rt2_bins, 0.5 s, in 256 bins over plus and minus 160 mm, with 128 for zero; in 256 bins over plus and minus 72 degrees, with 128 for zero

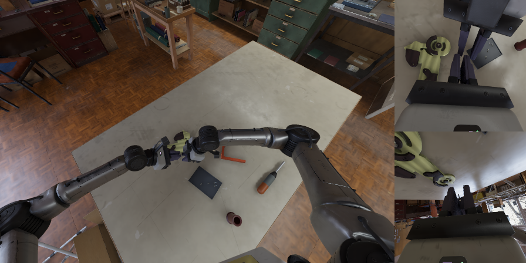R 412 -21 141, 0 54 -84, -98 15 10, 16. L 426 22 152, 1 -81 -58, -100 -2 1, 6. Base. Head -16 62. Camera 222 -18 733, 45 -13 -88, -27 -96 0

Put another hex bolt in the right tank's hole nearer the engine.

0 102 122 110 109 160 67 184 169 129 98 145 131 148 255 128 128 128 128 128
